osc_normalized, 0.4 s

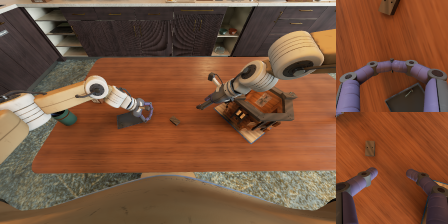R 426 -163 183, 34 34 -88, 71 -71 0, 48, tips 0 -32 146, 0 32 146. L 447 92 55, 22 -49 -84, -90 24 -37, 0, tips 0 7 130, 0 -6 130. Base. Head 0 55. Camera 95 0 585, 57 0 -82, 0 -100 0

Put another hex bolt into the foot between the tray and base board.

[0.002, -0.002, -0.001, 0.000, 0.000, 0.000, 0.24, 0.000, 0.000, 0.000, 0.000, 0.000, 0.000, -0.003, -0.282, 0.016, -0.289, 0.118, 0.287, 1.00, 0.000, 0.000, 0.000, 0.000, 0.000, 0.000, 0.000, 0.000, 0.000, 0.000, 0.000]
